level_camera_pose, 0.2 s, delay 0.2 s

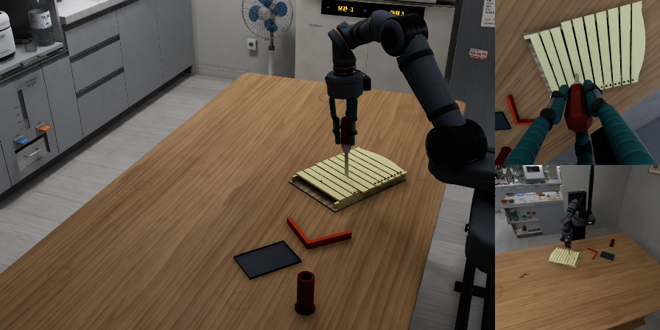R 276 775 1526, 7 99 -7, 43 3 90, 32. Base. Camera 945, -1 49 87, 100 2 0
R569694632507599493543503590032 B500500500

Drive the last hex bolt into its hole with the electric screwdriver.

R555694626502600501543498590020
